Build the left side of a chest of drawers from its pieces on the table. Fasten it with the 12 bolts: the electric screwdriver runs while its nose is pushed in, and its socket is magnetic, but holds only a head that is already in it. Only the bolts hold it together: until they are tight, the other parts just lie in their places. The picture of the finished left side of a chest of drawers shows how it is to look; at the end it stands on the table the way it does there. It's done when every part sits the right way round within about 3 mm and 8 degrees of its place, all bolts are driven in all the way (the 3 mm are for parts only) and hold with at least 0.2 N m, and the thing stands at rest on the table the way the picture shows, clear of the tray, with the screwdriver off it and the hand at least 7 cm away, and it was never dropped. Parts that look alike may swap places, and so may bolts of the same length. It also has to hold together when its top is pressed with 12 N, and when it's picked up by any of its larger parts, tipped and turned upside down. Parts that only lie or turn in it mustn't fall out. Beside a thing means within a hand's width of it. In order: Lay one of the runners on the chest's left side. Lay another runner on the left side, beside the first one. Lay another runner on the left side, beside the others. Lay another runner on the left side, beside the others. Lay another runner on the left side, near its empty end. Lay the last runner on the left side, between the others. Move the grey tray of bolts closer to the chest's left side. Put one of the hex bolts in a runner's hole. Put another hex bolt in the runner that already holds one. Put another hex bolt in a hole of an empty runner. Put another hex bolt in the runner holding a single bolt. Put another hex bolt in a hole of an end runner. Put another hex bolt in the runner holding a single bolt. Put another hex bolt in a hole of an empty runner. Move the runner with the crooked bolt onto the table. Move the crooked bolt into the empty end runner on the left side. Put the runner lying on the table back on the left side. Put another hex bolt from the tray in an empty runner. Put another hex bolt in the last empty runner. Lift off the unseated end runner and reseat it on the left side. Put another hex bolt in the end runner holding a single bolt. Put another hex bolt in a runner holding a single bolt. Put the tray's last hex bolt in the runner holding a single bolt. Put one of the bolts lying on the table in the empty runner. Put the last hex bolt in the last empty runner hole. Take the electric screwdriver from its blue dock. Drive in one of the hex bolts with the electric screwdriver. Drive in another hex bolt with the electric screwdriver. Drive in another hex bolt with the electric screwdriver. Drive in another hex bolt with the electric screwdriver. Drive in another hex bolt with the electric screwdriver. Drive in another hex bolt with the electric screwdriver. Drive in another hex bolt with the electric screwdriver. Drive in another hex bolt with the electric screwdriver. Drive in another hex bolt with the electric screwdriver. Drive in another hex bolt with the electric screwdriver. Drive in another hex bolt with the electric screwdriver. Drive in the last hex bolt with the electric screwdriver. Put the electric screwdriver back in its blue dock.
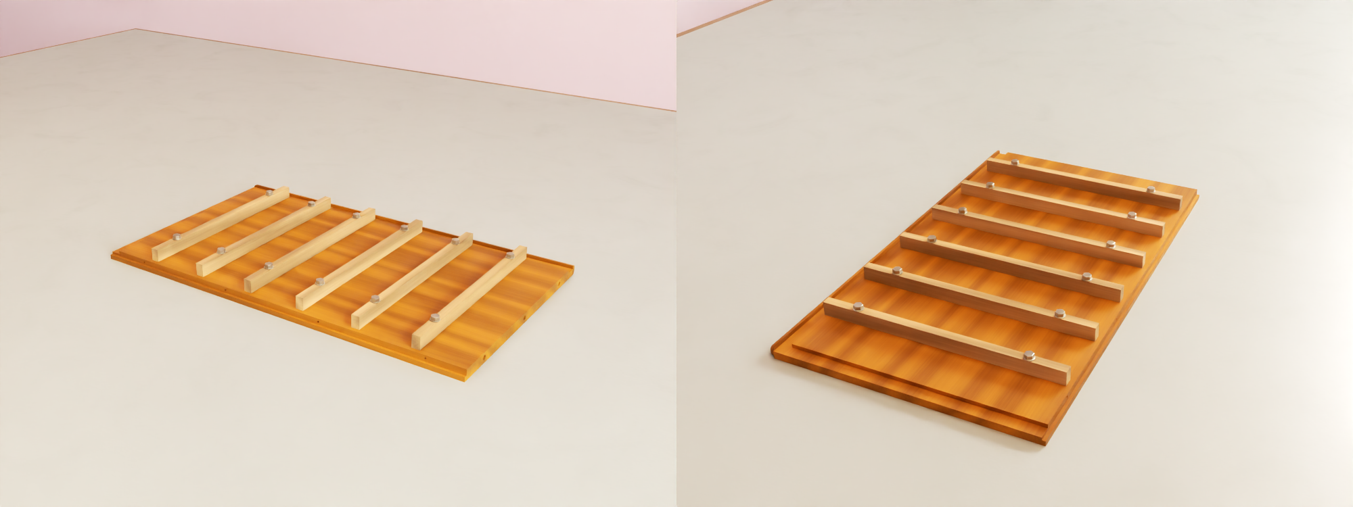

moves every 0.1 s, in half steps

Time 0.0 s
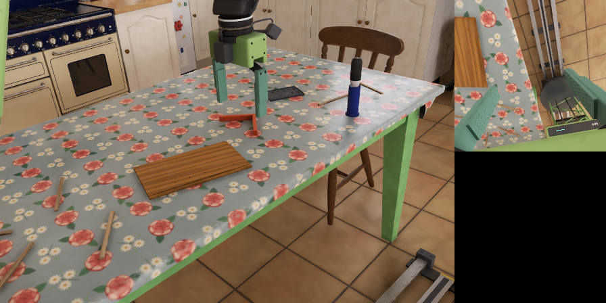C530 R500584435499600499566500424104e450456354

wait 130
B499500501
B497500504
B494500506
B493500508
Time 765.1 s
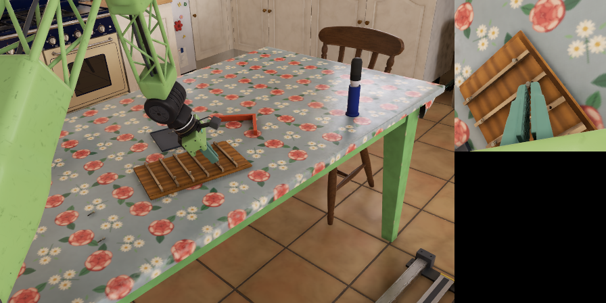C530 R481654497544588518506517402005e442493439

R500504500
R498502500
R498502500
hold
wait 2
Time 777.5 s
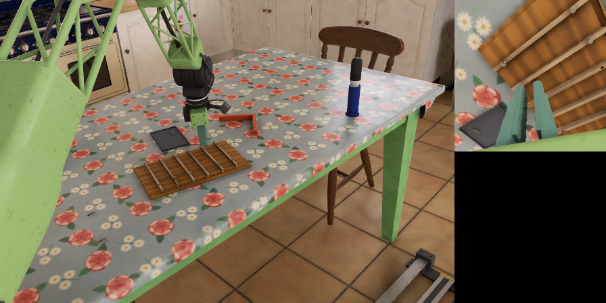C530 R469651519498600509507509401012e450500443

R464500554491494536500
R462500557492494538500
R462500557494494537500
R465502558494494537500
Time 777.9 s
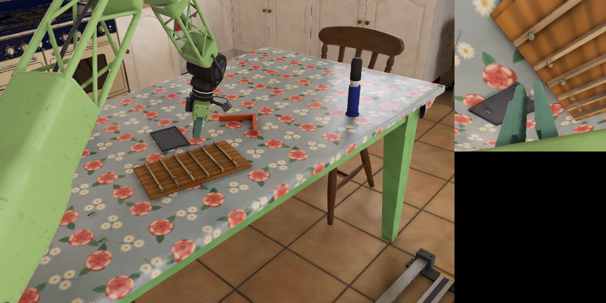C530 R462651530475597503509505401012e455511449

R467500558492494538500
R466502556492494538500
R466504554492496538500
R466502554492496538500
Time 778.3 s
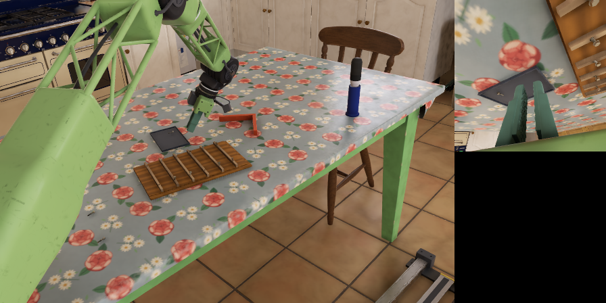C530 R454651543447585495513502401012e459529458

R468502554492494538500
R470500555492494538500
R470502553491496536500
R473506547493496532500
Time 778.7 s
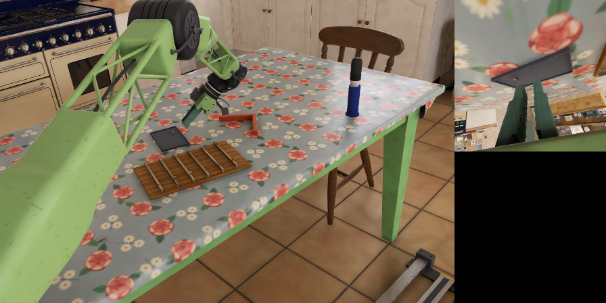C530 R448651555428568488517500401012e463552466

R479504536494496525500
R488502524495498519500
R494502513496500511500
hold
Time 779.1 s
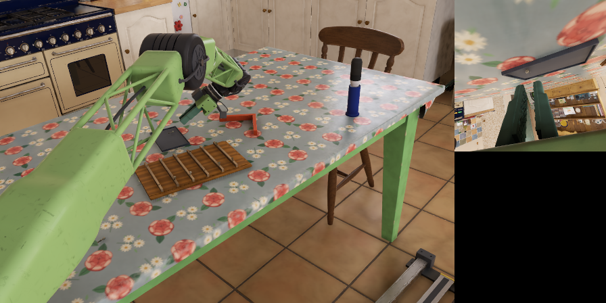C530 R445651561419557484519500402012e464569470

R498502500500500502500
hold
hold
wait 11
R498502500
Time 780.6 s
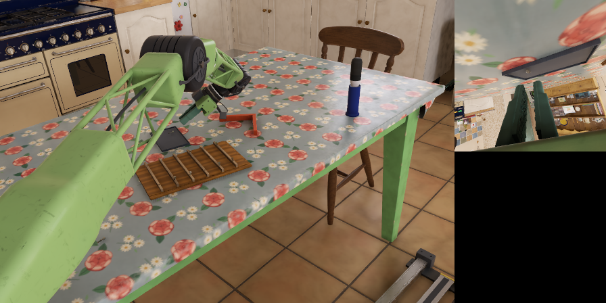C530 R445651561419556485519500402012e464569470

R494504499
R486506498
R475510498
R469516497
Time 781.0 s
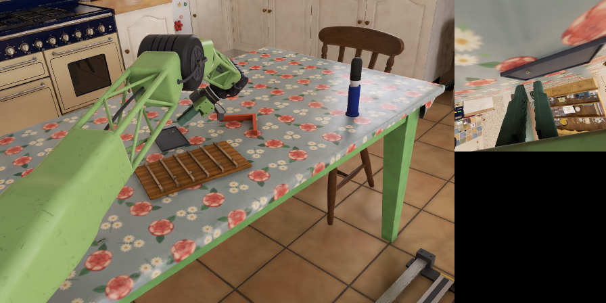C530 R442653560419556485519500402012e462568470

R469518495
R475514494
R481512495
R487512496
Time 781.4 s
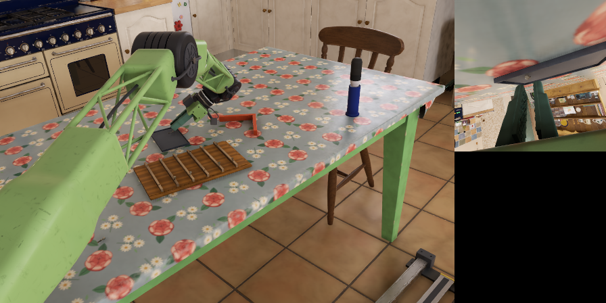C530 R436656559419556485519500402012e459567471

R491510497
R496510499
R496508501
R498508500
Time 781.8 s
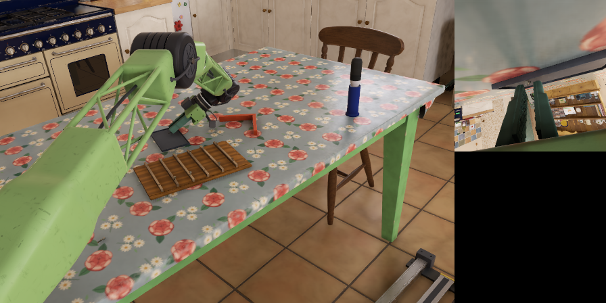C530 R435658559419556485519500402012e459567471

hold
R500504500
hold
hold
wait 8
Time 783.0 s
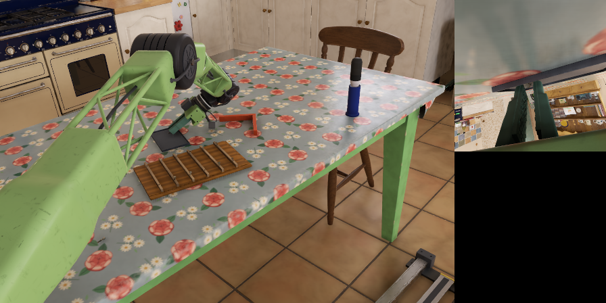C530 R435659559419556485519500402012e458568472

R500500500500500500488
hold
hold
hold
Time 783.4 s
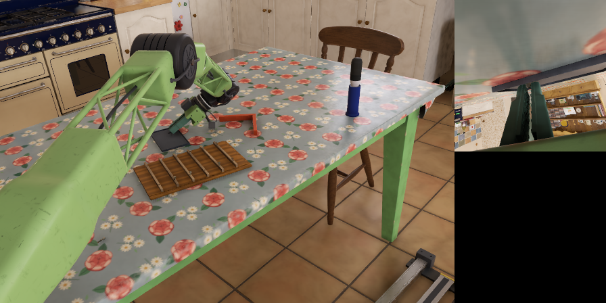C530 R435659559419556485519500402006e458568472

hold
hold
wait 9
R500496500
R500490500
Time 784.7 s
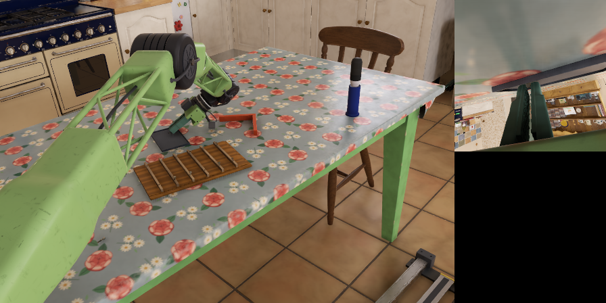C530 R435658559419556485519500402006e458568471

R500482500
R502472500500500498500
R503464493501500494500
R507460481502500489500
